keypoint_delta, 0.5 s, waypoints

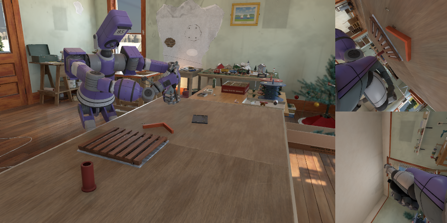R 38 146 1317, 26 -49 83, 89 -22 -40, 0, tips 67 95 79, 21 34 77, 5 30 65, -11 30 63. L 65 335 1289, 66 16 -74, 75 -25 62, 0, tips 19 -40 107, 19 -52 108, 7 -45 62, -10 -43 56. Base. Camera 1237, 1 29 96, 100 -2 0

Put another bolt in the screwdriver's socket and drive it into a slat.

R500499500500501500500501501t497501500i500500496m500502497r500502499 L499500496503498503503499503t500483487i503514490m500500501r500500500 B500500500
